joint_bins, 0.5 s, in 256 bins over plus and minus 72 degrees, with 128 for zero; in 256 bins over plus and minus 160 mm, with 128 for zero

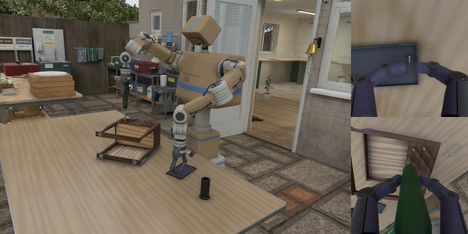R joints 121 7 -124 74 -72 35 -72, 465 -178 314, 1 -3 -100, -70 -71 1, 23, tips 0 -19 145, 0 21 146. L joints 76 32 -111 76 -59 -5 -27, 406 302 24, 0 -1 -100, 95 31 0, 10, tips 0 14 130, 0 -13 130. Torso joints 556. Base. Camera 1124 1257 654, -56 -78 -28, -82 57 4

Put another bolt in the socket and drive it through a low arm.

128 128 128 128 128 128 128 16 128 127 129 128 128 128 128 128 128 128 128 128 128 21 128 128 128 128 128 128 128 128 128 128
